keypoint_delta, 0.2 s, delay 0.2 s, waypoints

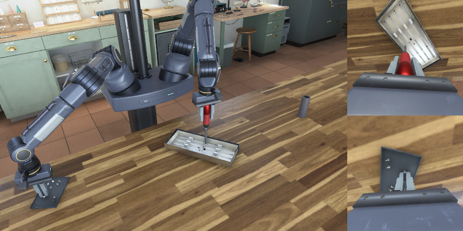R -533 726 653, -1 100 5, -95 0 -32, 6. L 108 588 915, -1 100 2, -95 0 -32, 35. Base. Camera 742, -3 53 85, 100 6 0

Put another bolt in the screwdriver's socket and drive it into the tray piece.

R500501500504499503496499499 L500504501509499502490499496 B500499500
